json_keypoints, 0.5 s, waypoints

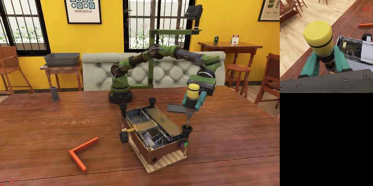R 571 249 246, 59 -59 -55, -71 -71 0, 37. Camera 1075 -5 535, -90 12 -42, 13 99 1
{"arm": {"points": [499.8, 320.0, 312.0, 590.7, 269.4, 245.9, 550.5, 229.2, 245.8]}}

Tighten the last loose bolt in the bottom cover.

{"arm": {"points": [499.6, 320.6, 307.6, 586.8, 266.8, 240.8, 553.0, 233.3, 240.5]}}
